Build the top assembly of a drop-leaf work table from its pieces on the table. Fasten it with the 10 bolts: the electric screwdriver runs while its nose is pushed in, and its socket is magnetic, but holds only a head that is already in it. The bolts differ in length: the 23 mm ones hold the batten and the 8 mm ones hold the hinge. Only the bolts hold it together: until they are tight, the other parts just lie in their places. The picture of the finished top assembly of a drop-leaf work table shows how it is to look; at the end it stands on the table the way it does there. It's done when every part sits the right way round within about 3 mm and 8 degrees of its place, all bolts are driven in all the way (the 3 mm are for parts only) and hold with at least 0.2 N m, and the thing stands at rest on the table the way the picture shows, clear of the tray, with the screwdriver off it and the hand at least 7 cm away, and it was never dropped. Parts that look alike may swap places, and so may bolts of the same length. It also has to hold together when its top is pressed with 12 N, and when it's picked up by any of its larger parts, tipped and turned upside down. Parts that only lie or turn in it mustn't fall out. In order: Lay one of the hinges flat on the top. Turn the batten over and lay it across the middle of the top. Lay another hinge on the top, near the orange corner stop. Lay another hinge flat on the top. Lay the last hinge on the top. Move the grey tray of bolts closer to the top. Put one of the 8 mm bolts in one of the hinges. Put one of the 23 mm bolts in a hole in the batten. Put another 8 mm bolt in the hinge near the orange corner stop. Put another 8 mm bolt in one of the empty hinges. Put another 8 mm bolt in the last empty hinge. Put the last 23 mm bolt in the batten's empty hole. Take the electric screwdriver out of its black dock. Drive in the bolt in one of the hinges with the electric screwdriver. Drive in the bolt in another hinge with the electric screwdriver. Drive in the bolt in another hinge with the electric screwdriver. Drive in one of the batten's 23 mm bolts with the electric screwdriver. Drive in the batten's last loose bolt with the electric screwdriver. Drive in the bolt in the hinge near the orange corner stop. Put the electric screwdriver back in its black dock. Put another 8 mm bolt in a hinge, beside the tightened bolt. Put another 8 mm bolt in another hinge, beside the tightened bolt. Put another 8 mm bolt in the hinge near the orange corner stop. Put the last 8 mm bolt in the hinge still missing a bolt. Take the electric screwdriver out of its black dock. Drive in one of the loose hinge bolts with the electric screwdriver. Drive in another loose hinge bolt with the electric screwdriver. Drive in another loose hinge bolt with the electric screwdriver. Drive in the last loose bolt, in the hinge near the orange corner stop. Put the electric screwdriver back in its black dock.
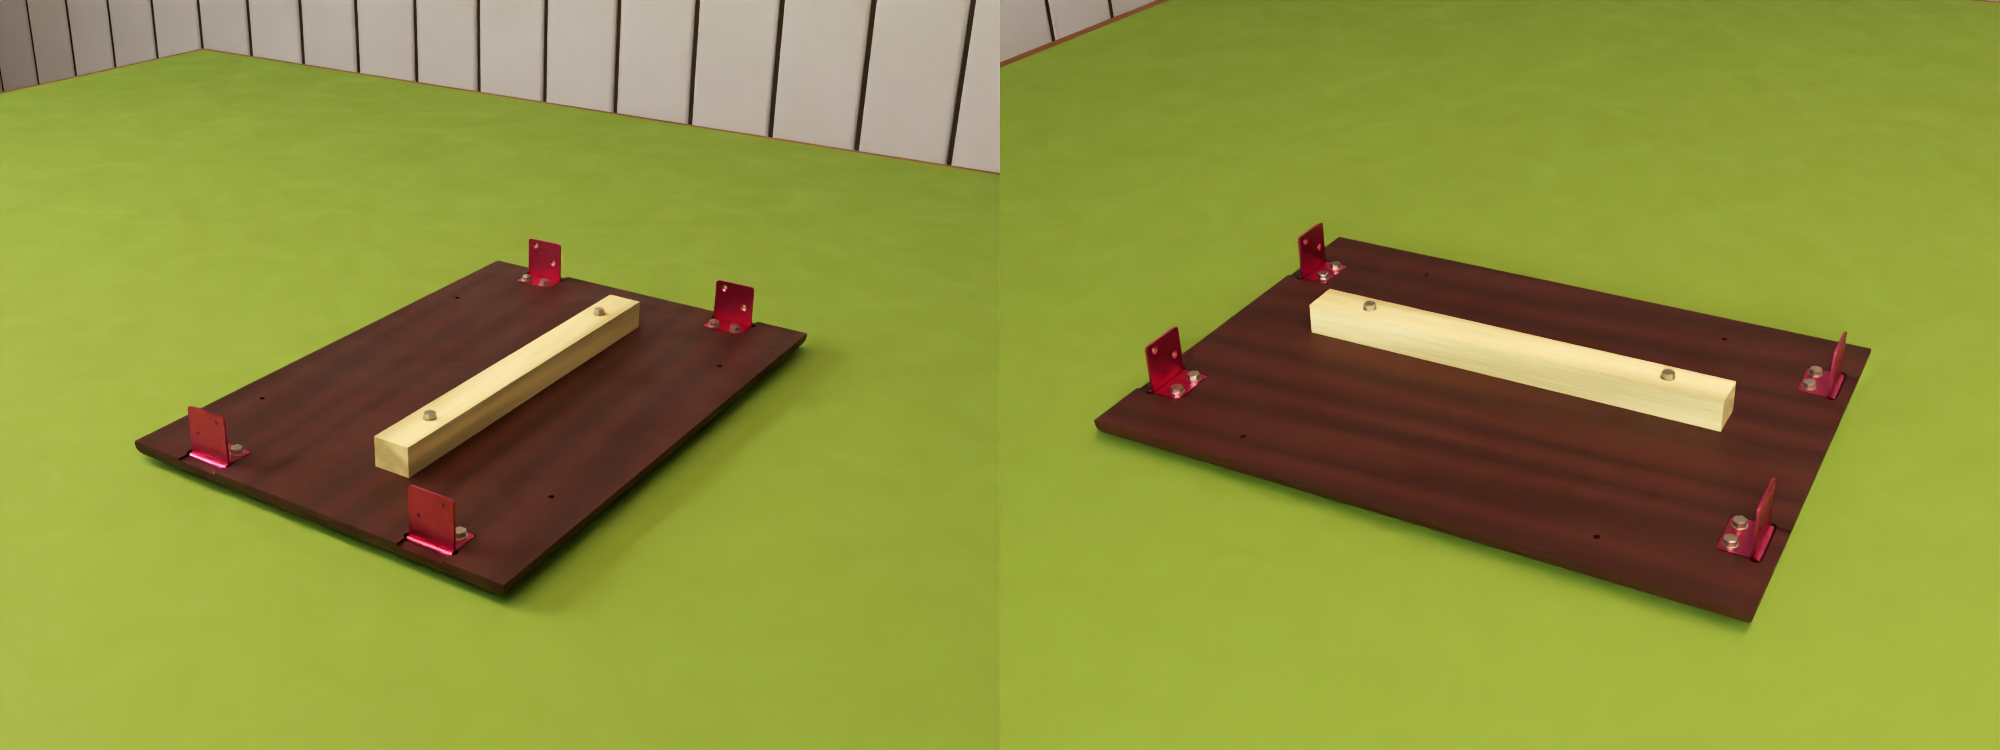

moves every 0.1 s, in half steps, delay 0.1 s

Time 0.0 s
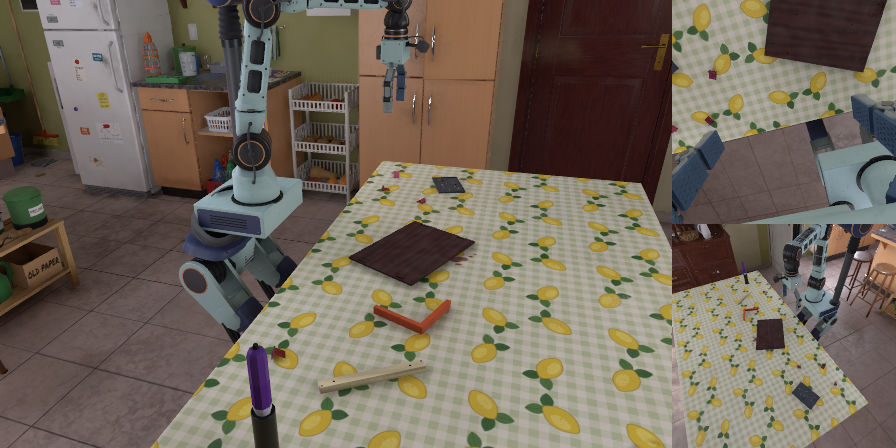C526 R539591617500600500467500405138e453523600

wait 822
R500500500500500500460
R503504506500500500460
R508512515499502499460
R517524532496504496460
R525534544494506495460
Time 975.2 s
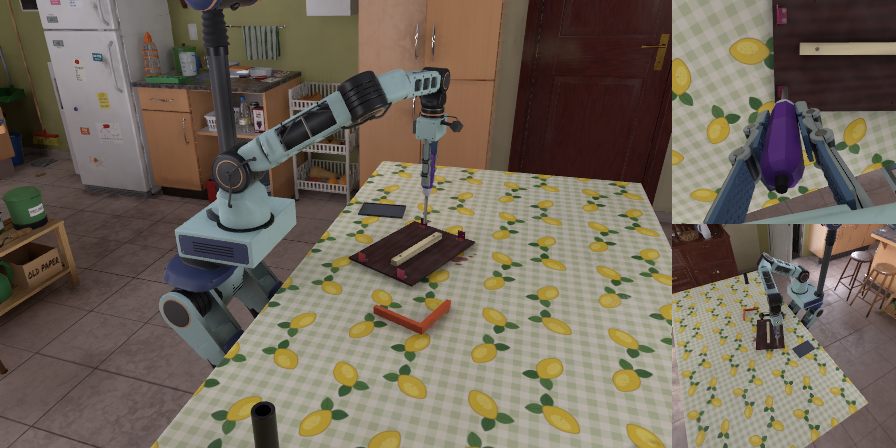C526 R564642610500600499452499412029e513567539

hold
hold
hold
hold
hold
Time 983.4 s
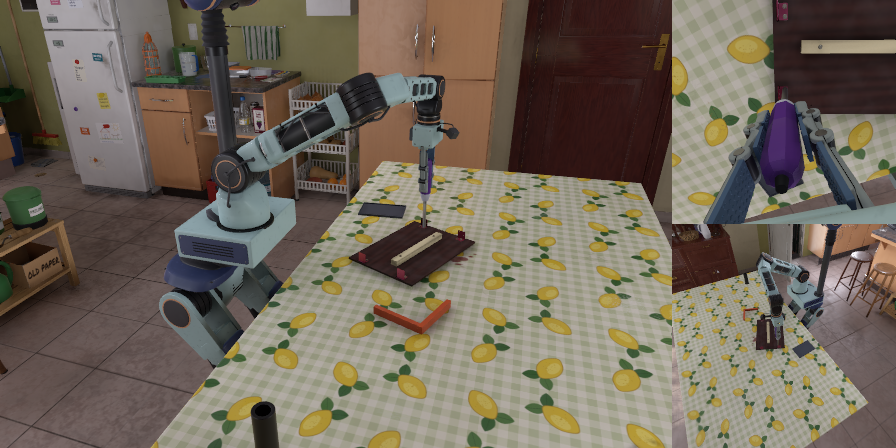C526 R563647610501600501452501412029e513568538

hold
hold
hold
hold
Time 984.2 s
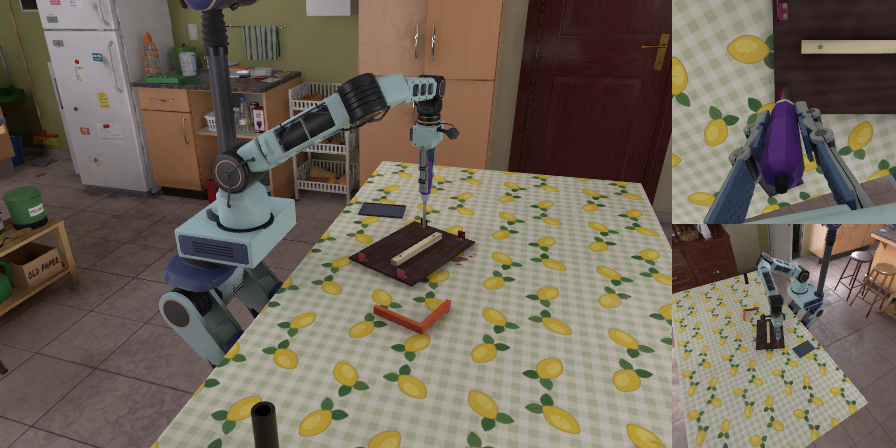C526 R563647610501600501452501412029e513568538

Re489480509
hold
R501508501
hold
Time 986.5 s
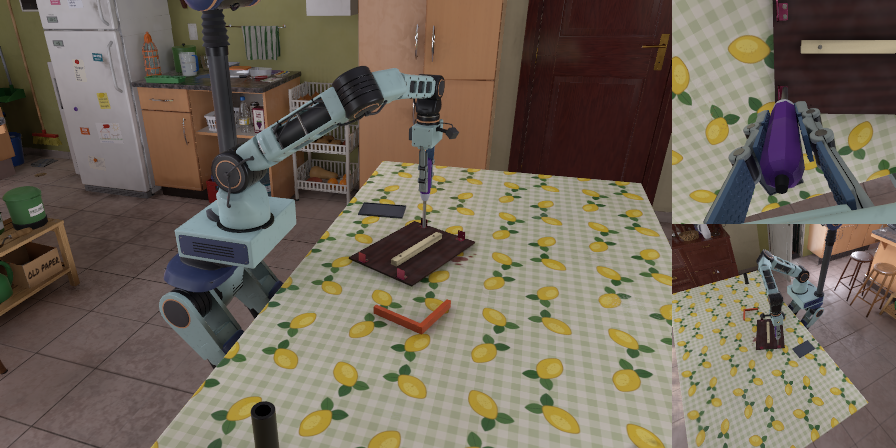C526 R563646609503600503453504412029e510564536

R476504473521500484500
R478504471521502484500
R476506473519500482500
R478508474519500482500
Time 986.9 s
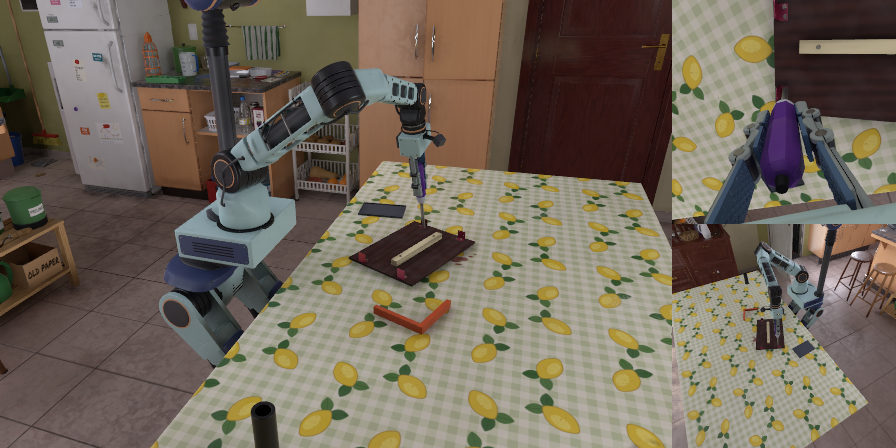C526 R557647604517597518454524414029e499559519

R481504480515500487500
R487498485510500493500
R491492492504500498500
R496494496501500499500
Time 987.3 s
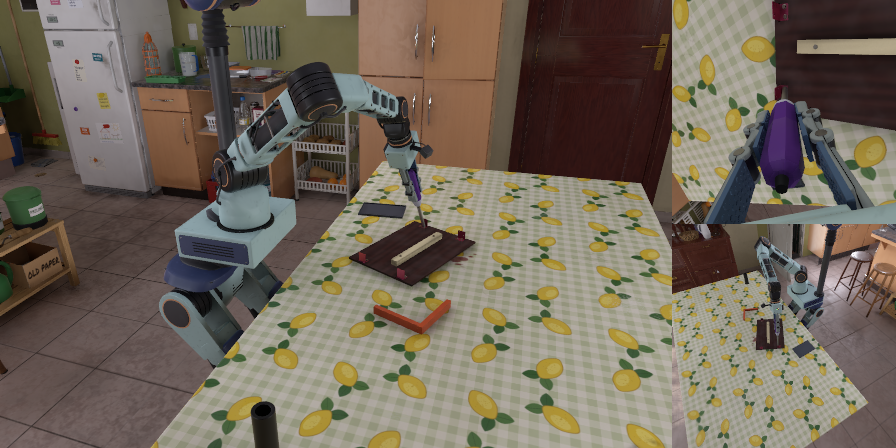C526 R553648599528591530458539418029e488557508

hold
hold
hold
R500500500
hold
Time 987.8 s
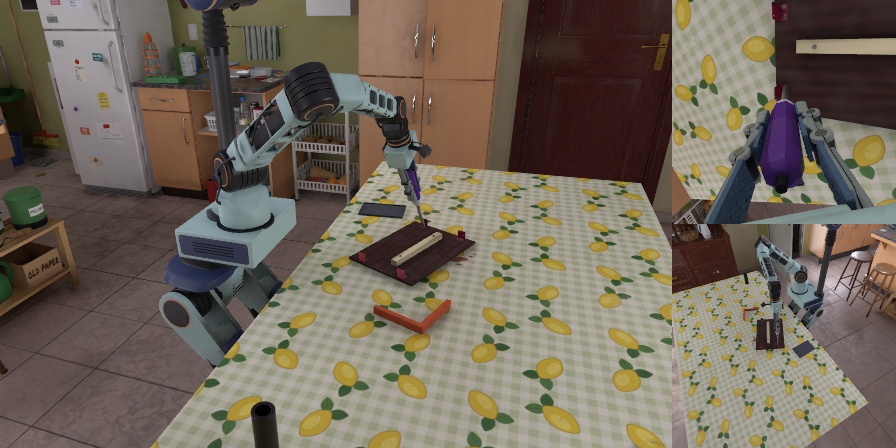C526 R553647599528591530458540419029e487557507

hold
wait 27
R500490500
R501478499
R514464494497500503500
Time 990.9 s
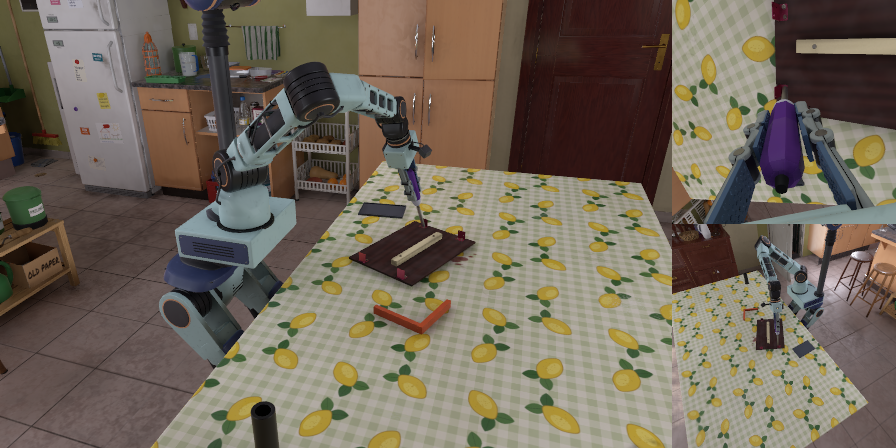C526 R553647599528591530458540419029e487557507

R532452492490500507500
R556454486484500515500
R577460481480500519500
R588472478475502521500
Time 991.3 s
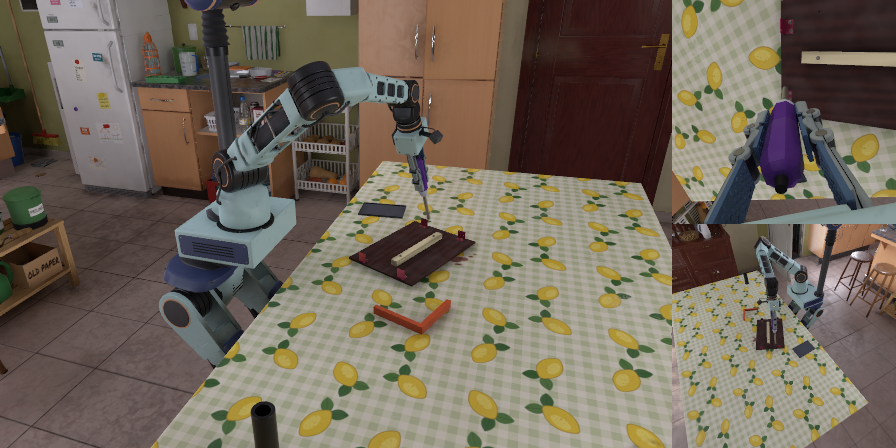C526 R559638597523594524456532416029e491557511

R588480481473502521500
R588488481474500520500
R584500479477500519500
R570514480479500514500
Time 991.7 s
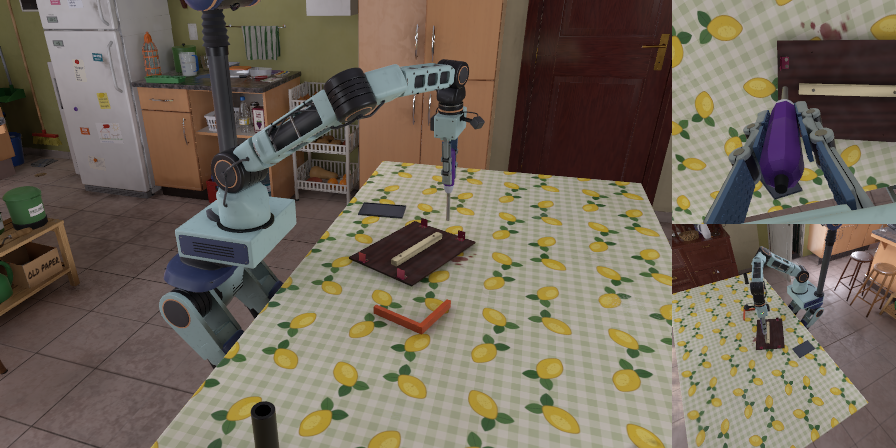C526 R578633592505600507452508412029e509565530

R553526484485500508500
R531526487492500503500
R511524494
R501514499
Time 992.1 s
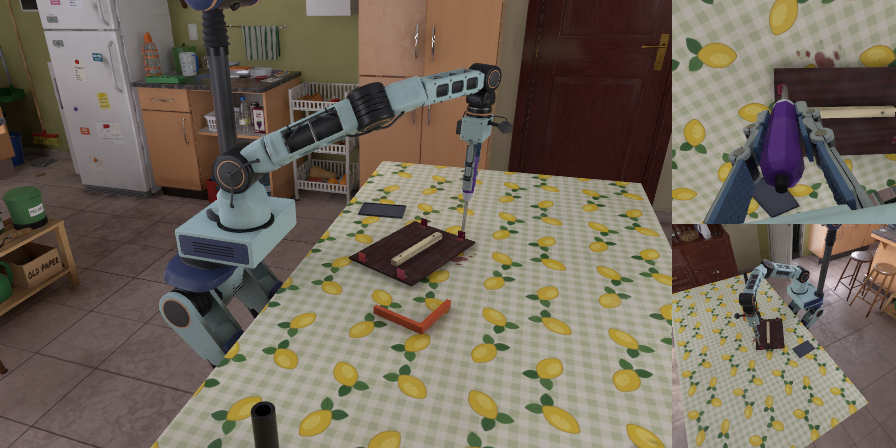C526 R590638588495600497452495412029e518574545

hold
hold
hold
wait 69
R493504499501500496500
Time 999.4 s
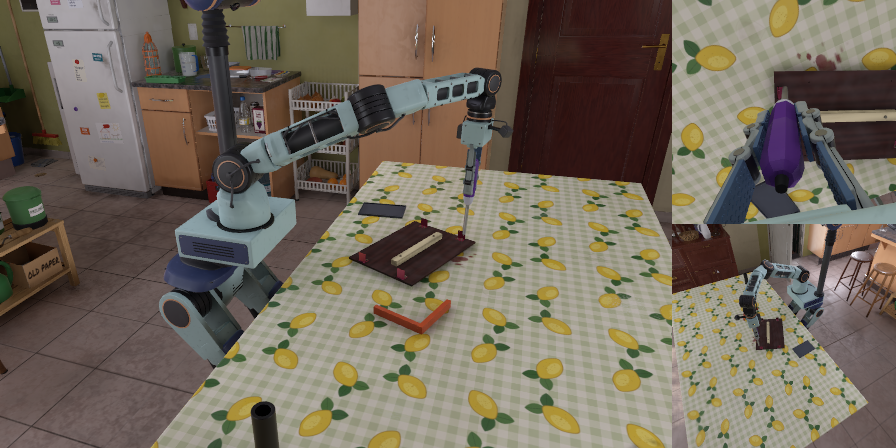C526 R590640588496600496452495412029e519575545

R487510499504500493500
R483512498507500493500
R486512498508500494500
R490508499
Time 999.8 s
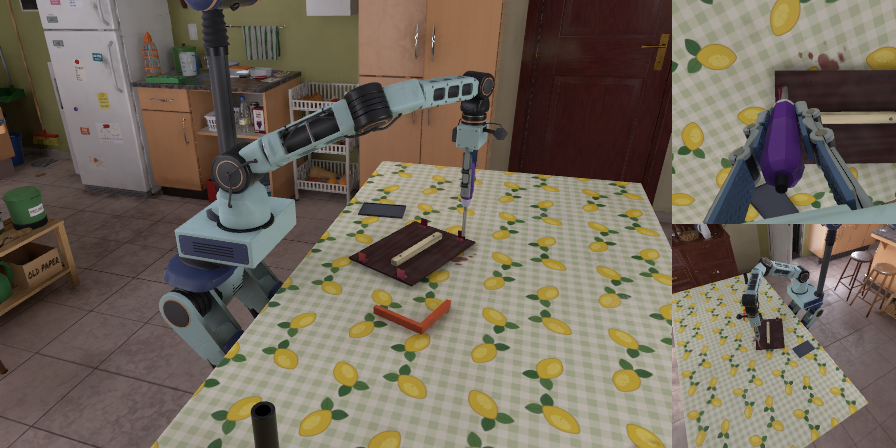C526 R588642588500600498452499412029e516573538

hold
hold
hold
hold
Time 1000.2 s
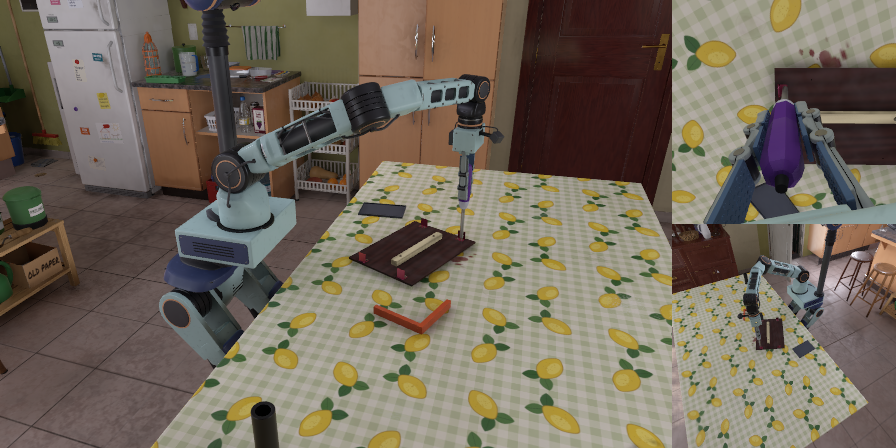C526 R587643588501600501452501412029e515572535

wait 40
R500500500
R503502500
R503504500
R501504499
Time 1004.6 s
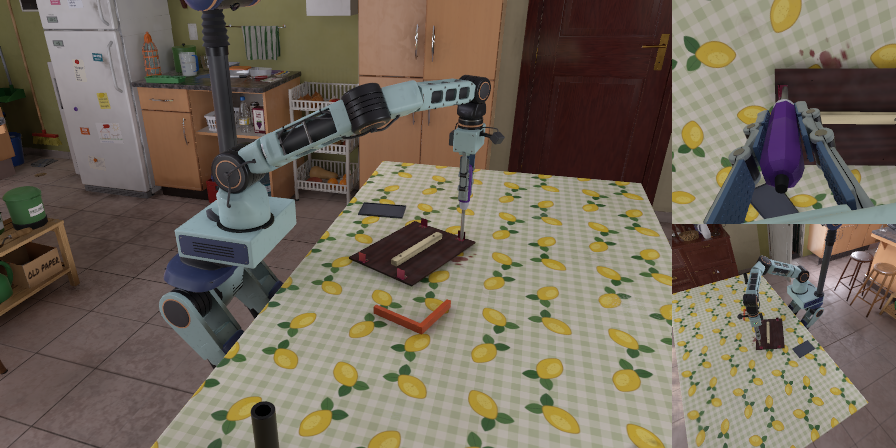C526 R587644588501600501452501412029e515572535

hold
R501502499
hold
R500504500
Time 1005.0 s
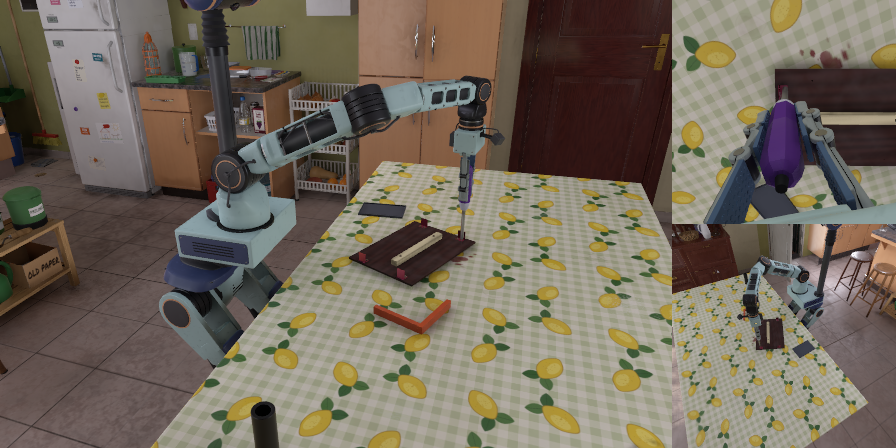C526 R587644588501600501452501412029e515573535

hold
hold
hold
hold
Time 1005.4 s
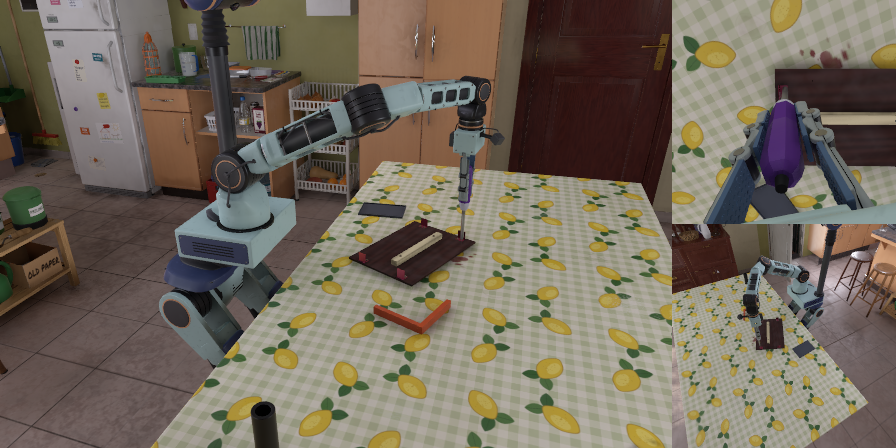C526 R587644588501600501452501412029e515573535

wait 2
R500508500
R500512500
R501512499
R501512499
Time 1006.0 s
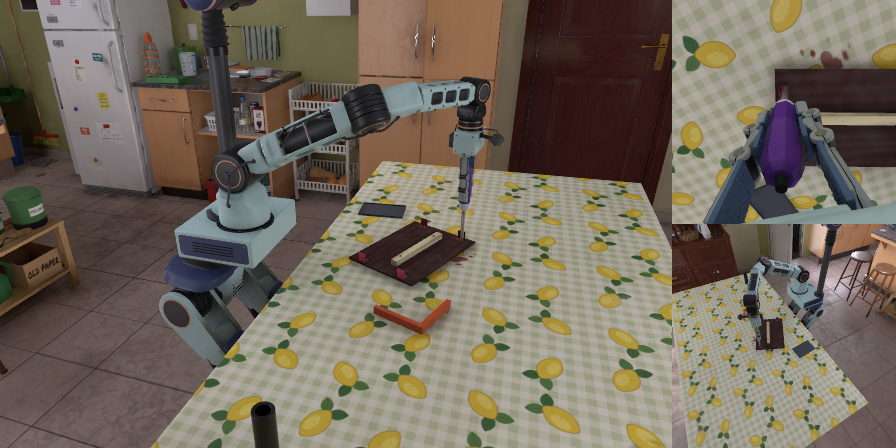C526 R587645588502600501452501412029e515573535

R500510500
R500510500
hold
R501510499
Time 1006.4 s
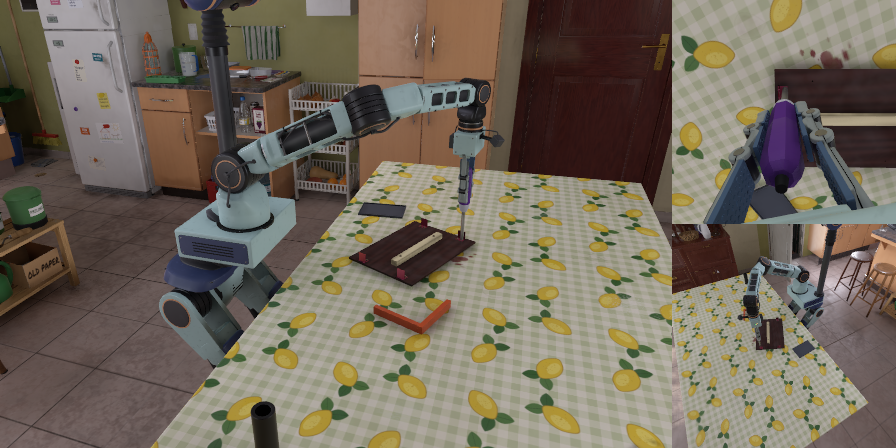C526 R587646588501600501452501412029e516573535

hold
R500510500
R500510500
hold
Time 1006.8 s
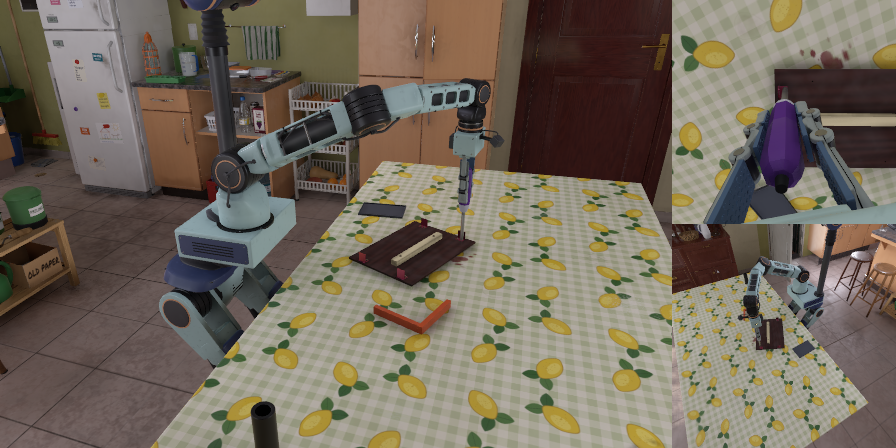C526 R587646588502600501452501412029e516573535

R501512499
hold
hold
hold
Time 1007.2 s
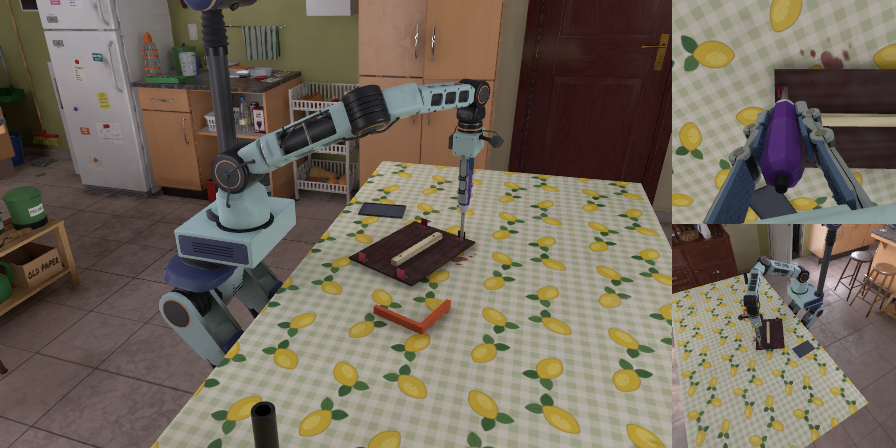C526 R587646588501600501452501412029e516573535

hold
hold
R500512500
hold
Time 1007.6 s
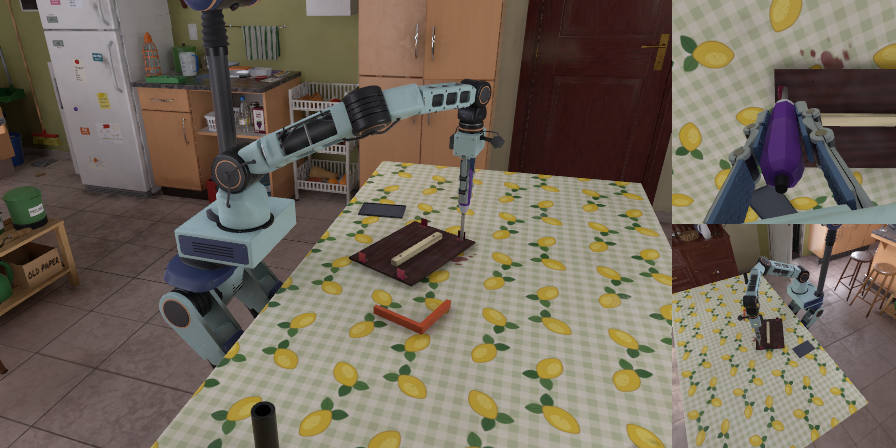C526 R587646588501600501452501412029e516574535

hold
R501510499
hold
hold
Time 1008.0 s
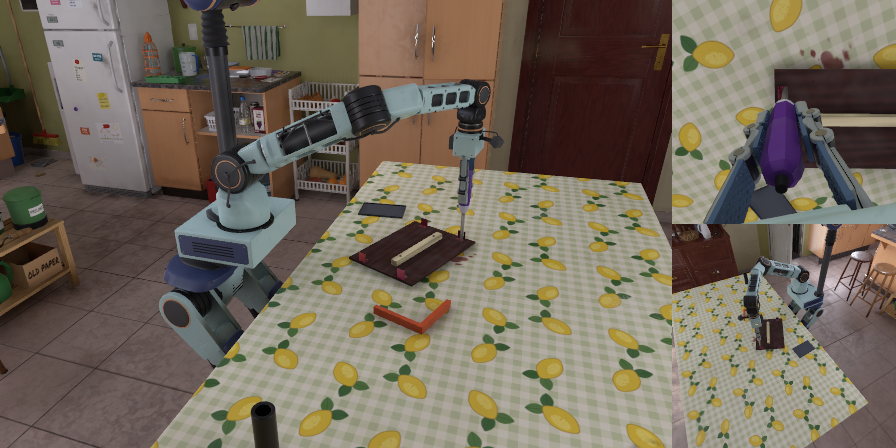C526 R587647588501600501452501412029e516574535

R501510499
hold
R503512500
hold
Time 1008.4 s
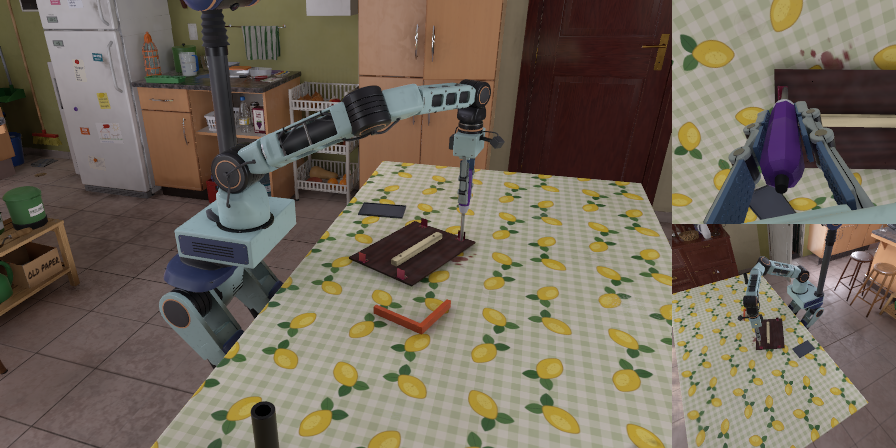C526 R587647588501600501453501412029e516574535

hold
R501510499
hold
hold
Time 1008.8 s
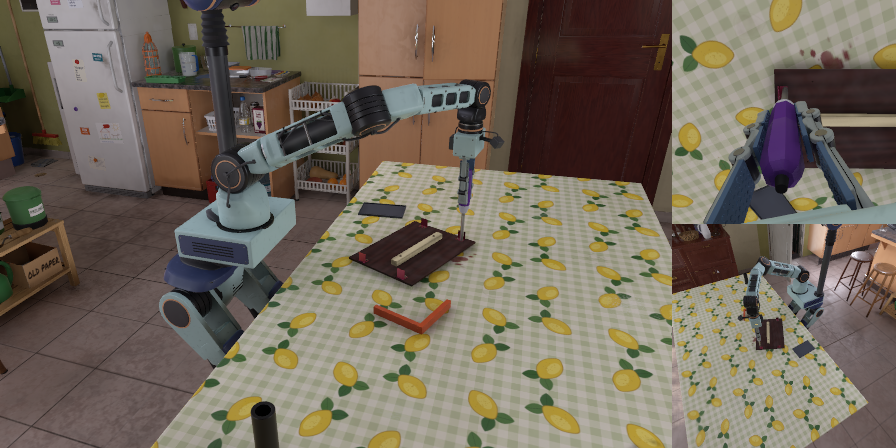C526 R587647588501600501452501412029e516574535

hold
hold
hold
hold
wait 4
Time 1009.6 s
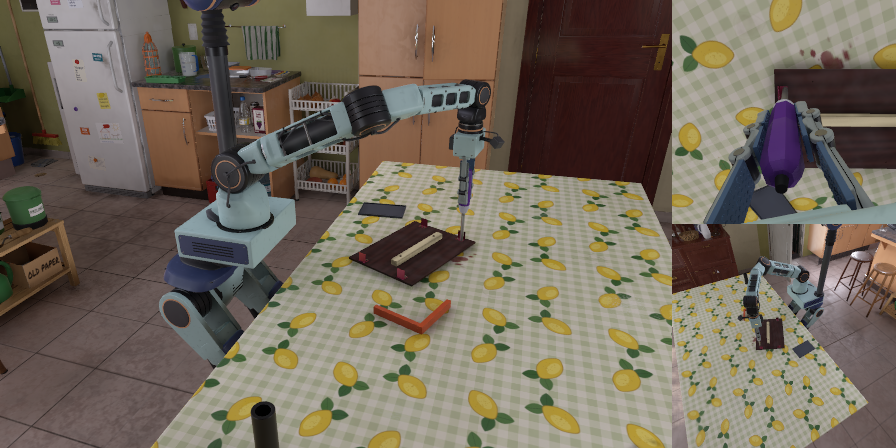C526 R587647588501600501452501412029e516574535

hold
hold
hold
hold
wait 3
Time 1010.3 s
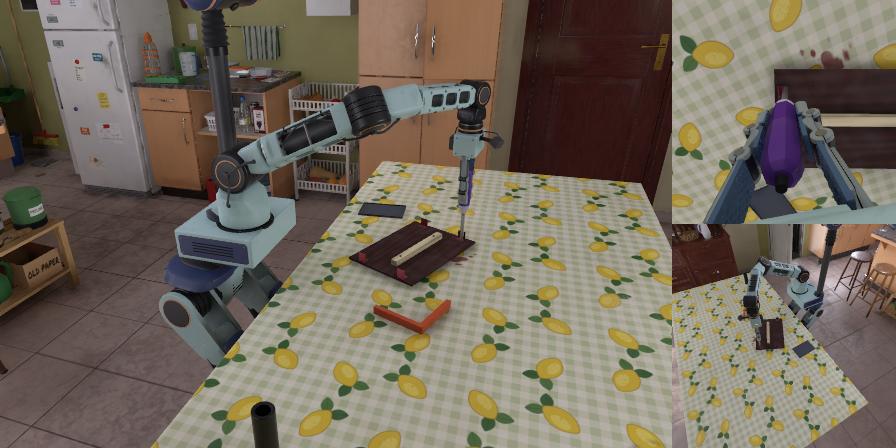C526 R587647588501600501452501412029e516574535

hold
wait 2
R500506500
R500500500
R497498494504500496500
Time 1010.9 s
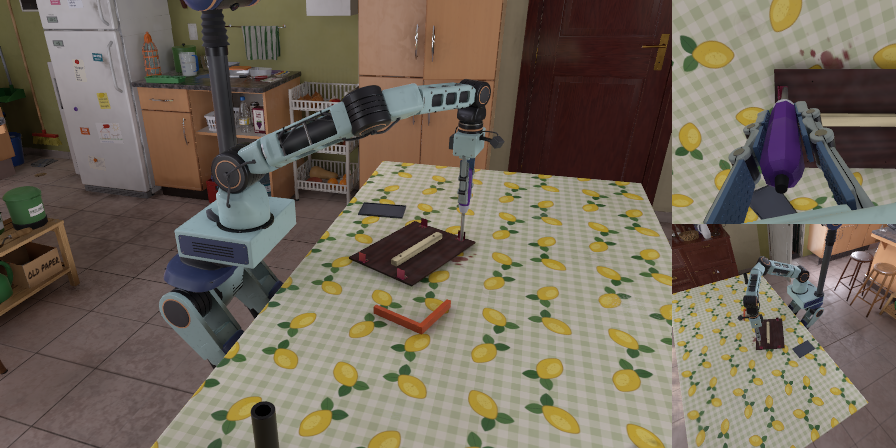C526 R587646588501600501452501412029e516574535

R489502485508500491500
R482504478514500485500
R478504471518500484500
R476506470520500481500
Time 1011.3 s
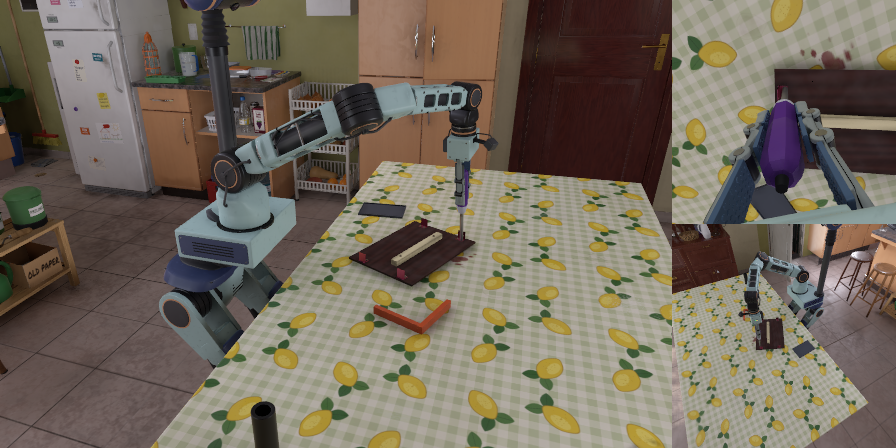C526 R585646585508599507453510412029e511570526

R476508470519502482500
R476508473519502482500
R478510474518500484500
R484504479512500487500
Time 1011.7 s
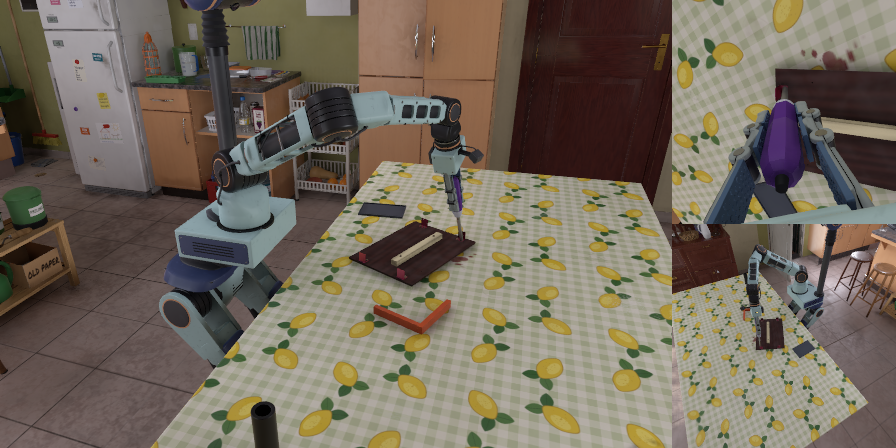C526 R578648578525594525456534417029e497568506

R490496488507500493500
hold
R497496500
hold
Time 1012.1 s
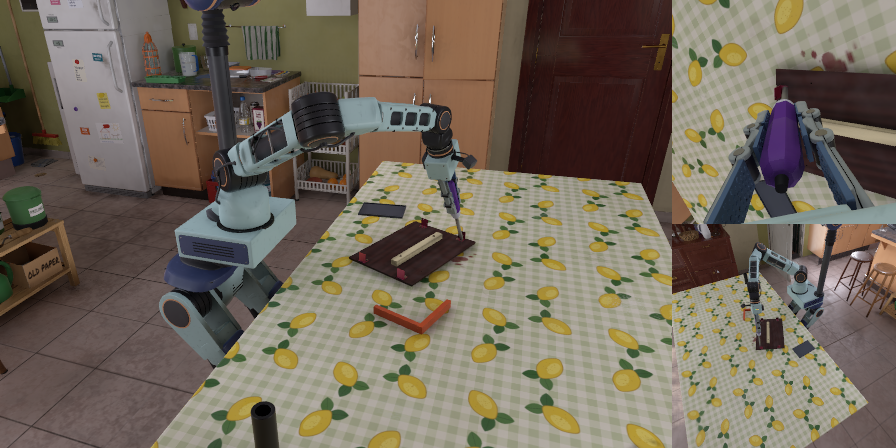C526 R577648576529591529458540418029e490569499

hold
hold
R500498500
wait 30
R500492500
R499482499
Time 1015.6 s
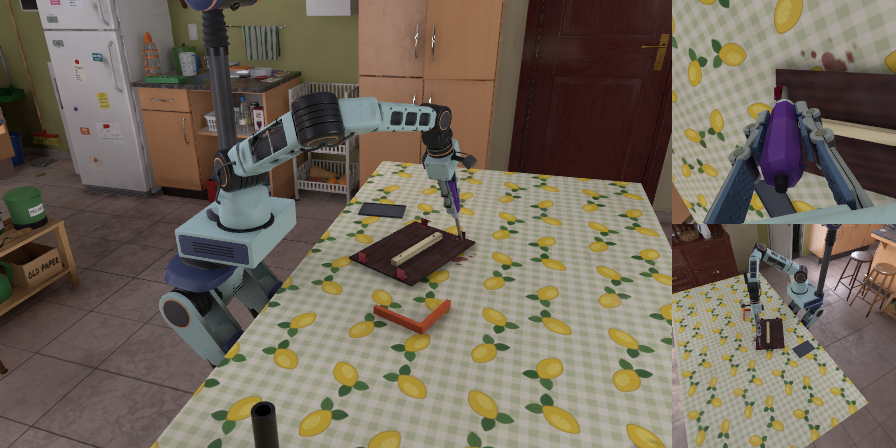C526 R577648576529591529458540419029e490569499

R491470489
R478460477497500503500
R460458461495500506500
R445464444491500510500
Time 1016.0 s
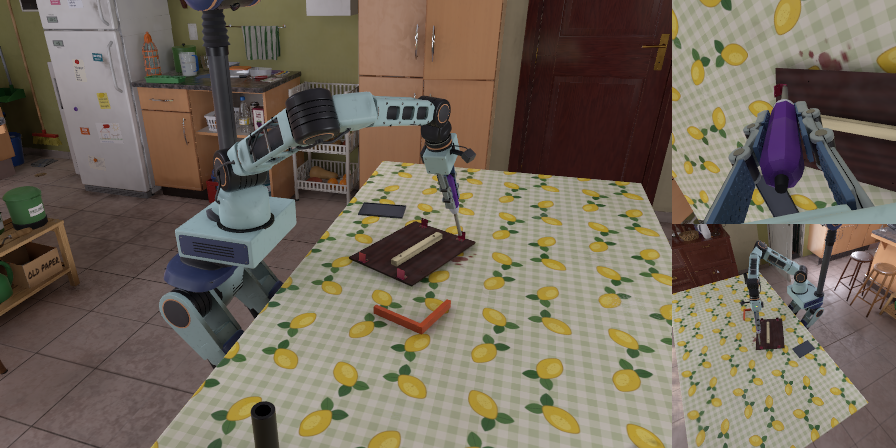C526 R574642574529591529458539418029e487566498

R436470433488500513500
R433476431485498516500
R430480428484498518500
R429486427484500518500
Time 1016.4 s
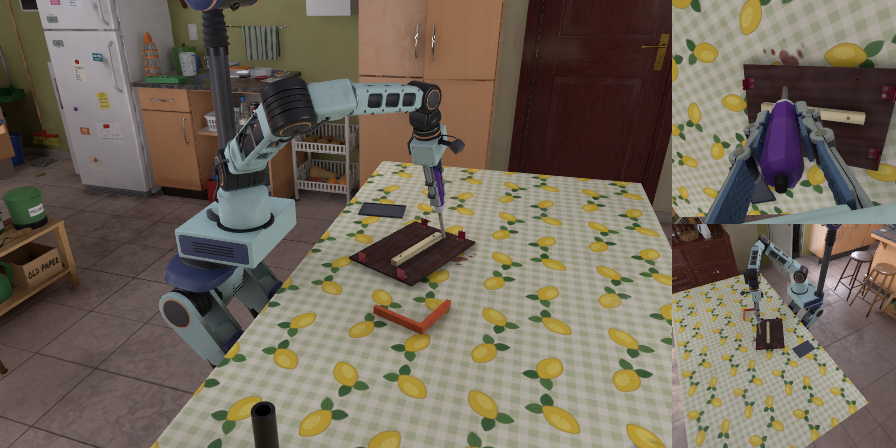C526 R561635561520596521455528415029e476561494

R427494425485500516500
R427500428486500515500
R438510438489500512500e453488492
R453520451492500509500
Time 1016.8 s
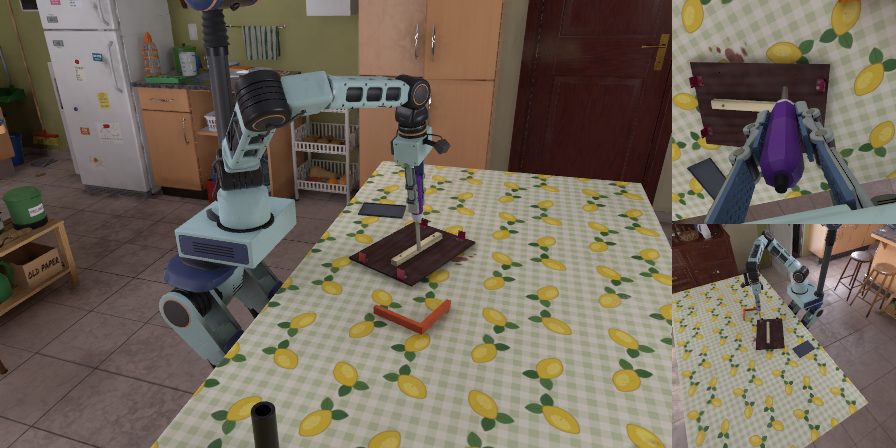C526 R545634545510599510453514413029e464557492

R472526469495500506500
R490524488
R500514500
hold
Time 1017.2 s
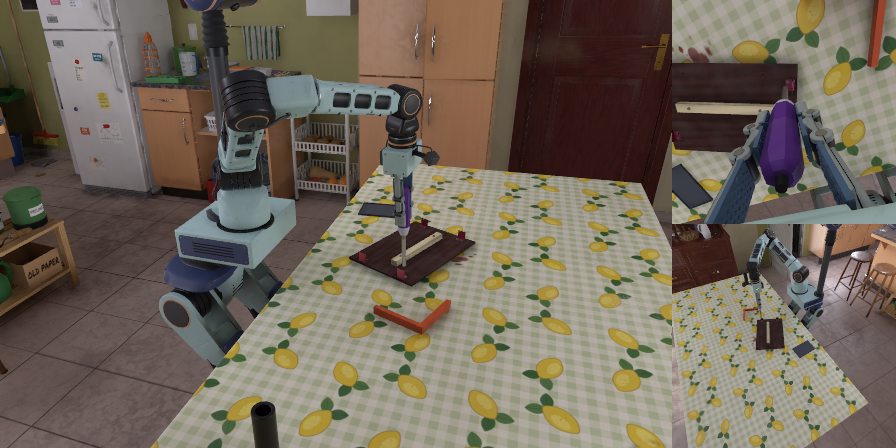C526 R539639538505600507452508412029e459557490

hold
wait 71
R500500500
R504504501499500504500
R510508504498500511500
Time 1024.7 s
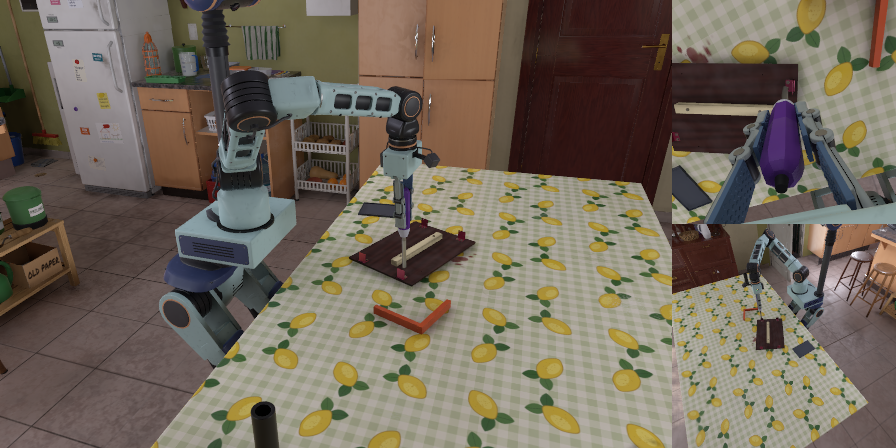C526 R539640538505600506452508412029e459557490

R516510506498498514500
R516512506496498513500
R512512505496500513500
R512510505496500513500
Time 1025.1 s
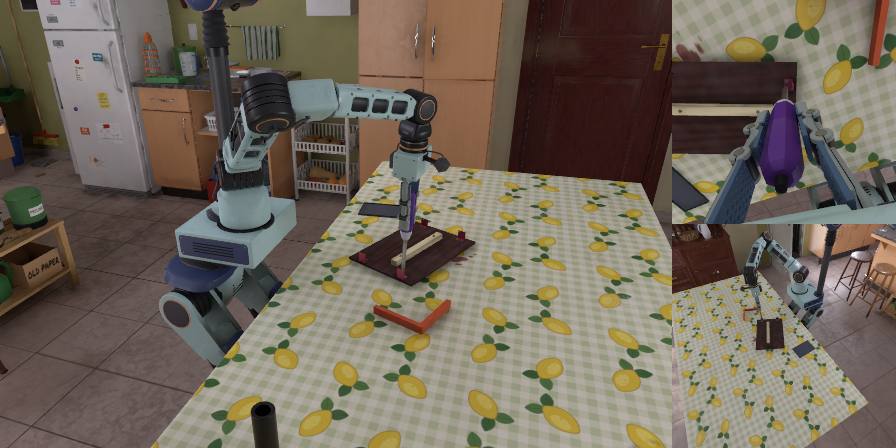C526 R541642539496600505453502412029e469559492

R509506505498500509500
R503500503
hold
hold
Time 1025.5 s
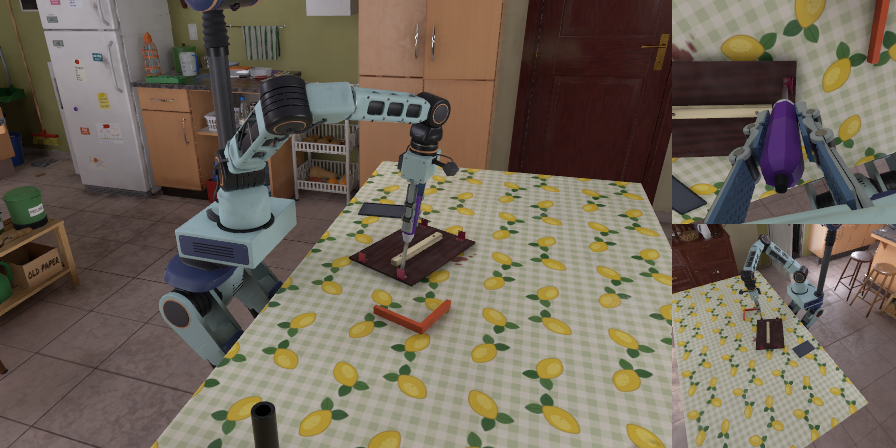C526 R543644540489599503453497412029e475560495

hold
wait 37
R500500500
R501504499
R501504499
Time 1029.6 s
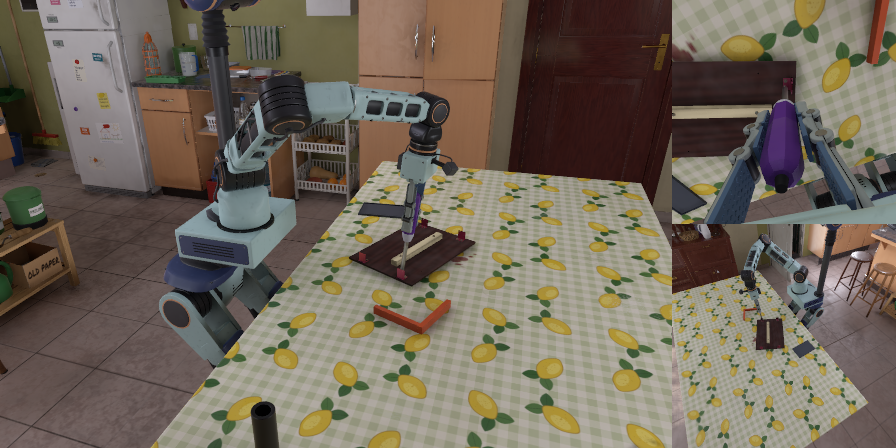C526 R543644540489599503452498412029e475560495

R503502500
R500500500
hold
R497498500
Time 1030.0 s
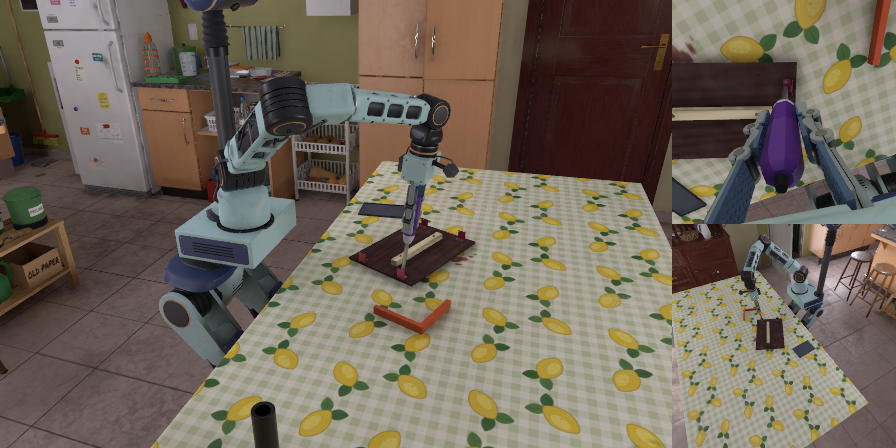C526 R543645540489599503452498412029e476561495

hold
hold
R500500500
hold
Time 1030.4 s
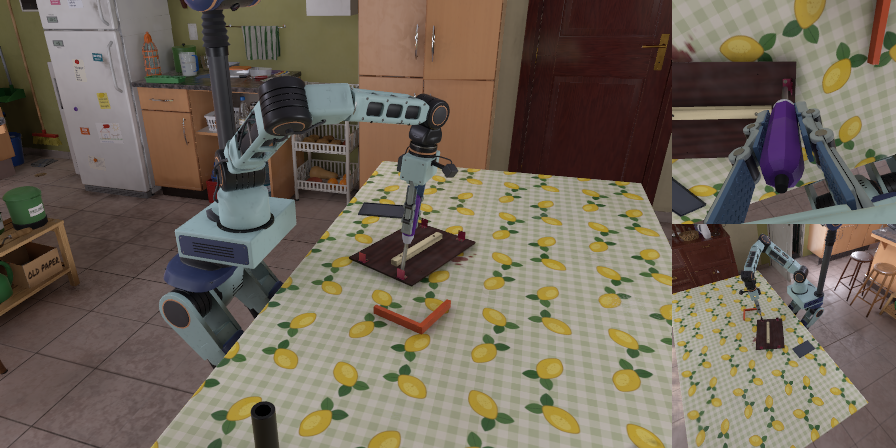C526 R543645540489599503452498412029e475561494

R500500500
R500500500
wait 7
R499506501
R497510500
R497512500
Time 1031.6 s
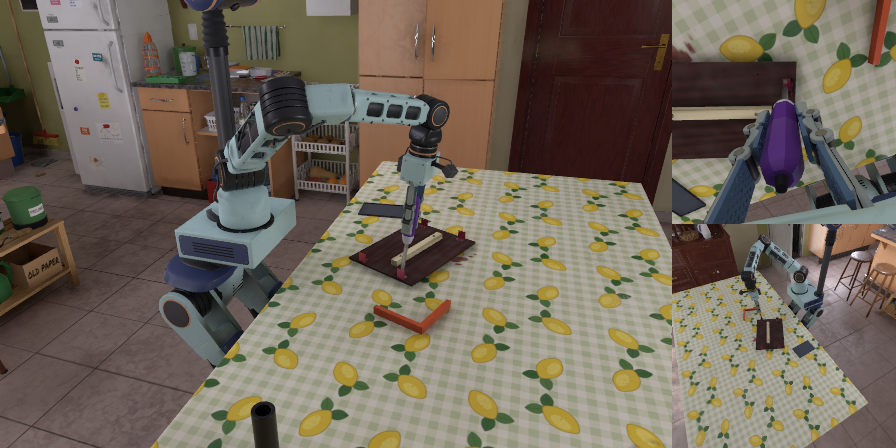C526 R543645540489599503452498412029e476561494

hold
hold
R500508500
R499510499
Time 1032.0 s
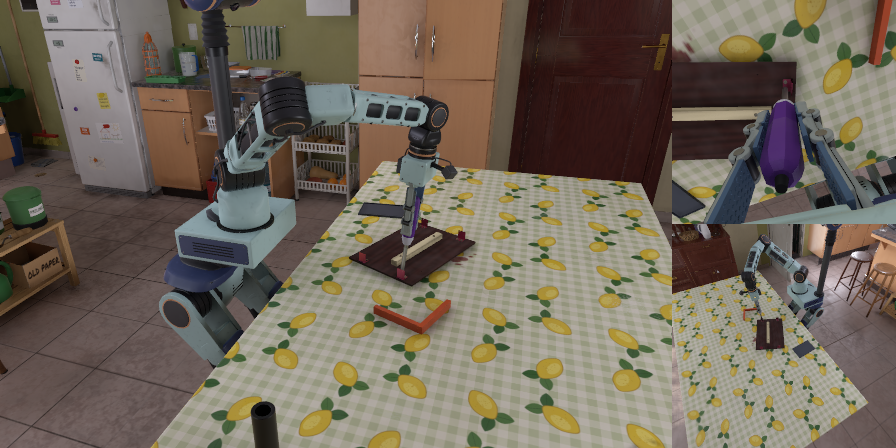C526 R543646540489599503452498412029e476561494

hold
R499508501
hold
hold
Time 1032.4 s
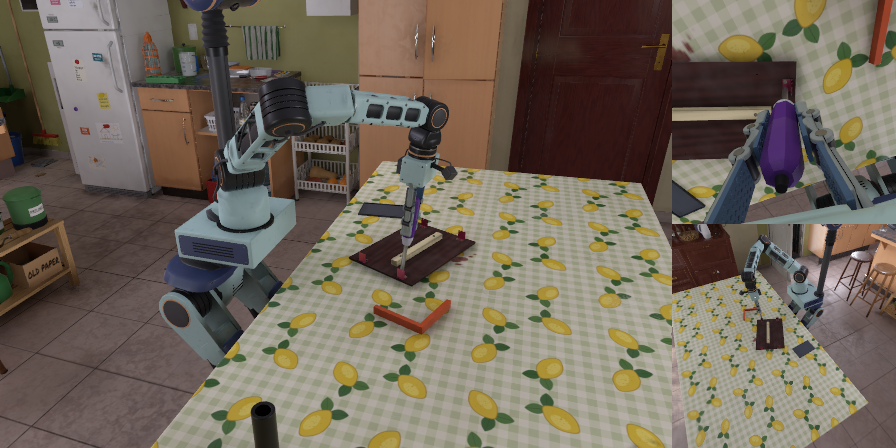C526 R543646540489599503452498412029e476561494

R499510499
hold
hold
hold
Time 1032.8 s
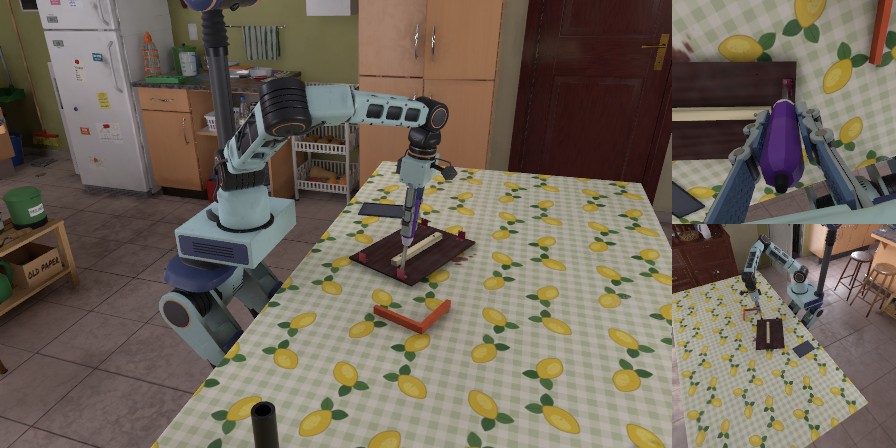C526 R543646540489599503453498412029e476561494

hold
hold
hold
hold
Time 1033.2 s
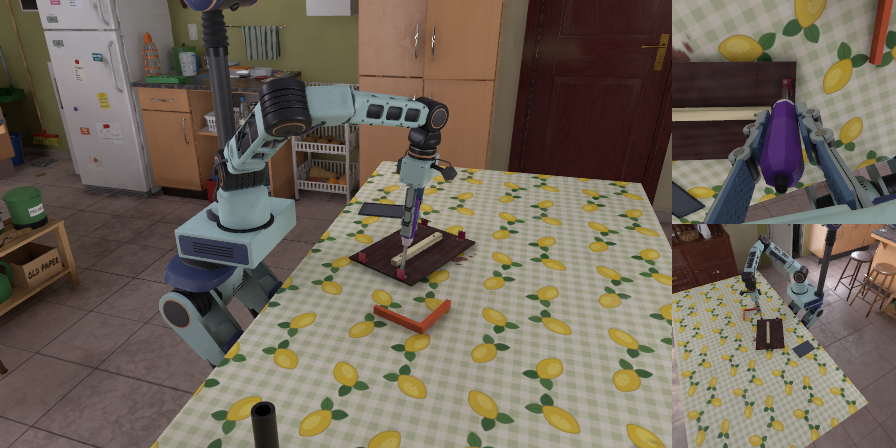C526 R543647540489599503453498412029e476561494

hold
R497510500
hold
hold
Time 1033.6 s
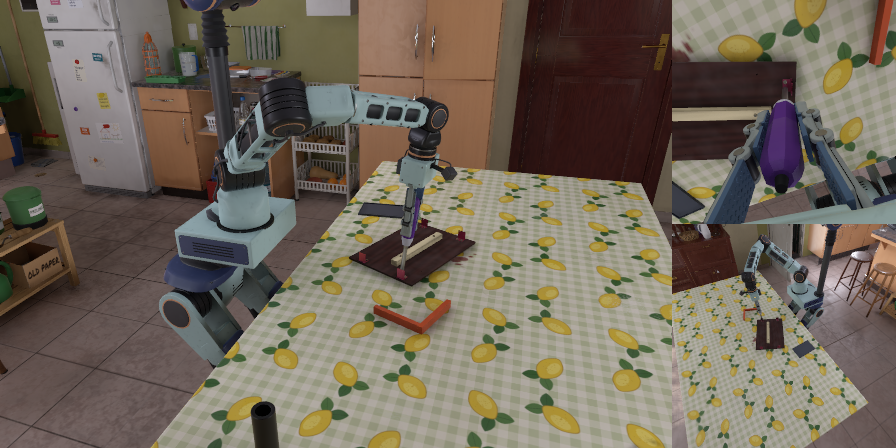C526 R543647540489599503453498412029e476561494

R500508500
hold
hold
hold
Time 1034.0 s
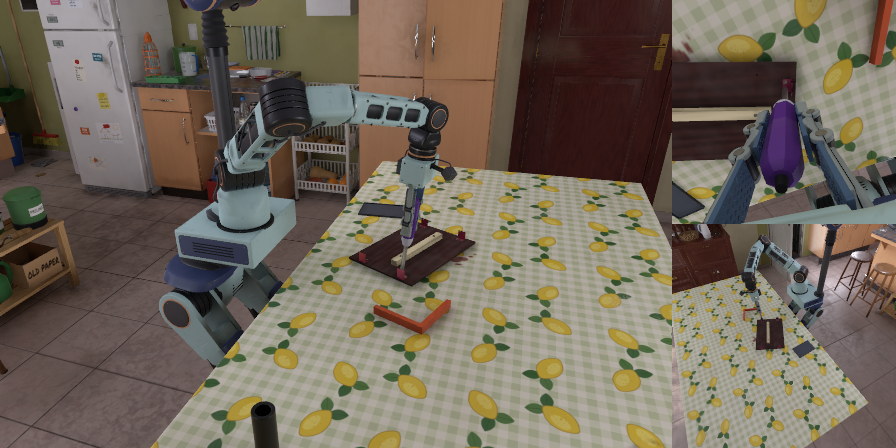C526 R543647540489599503453498412029e476561494

R499508499
hold
hold
hold
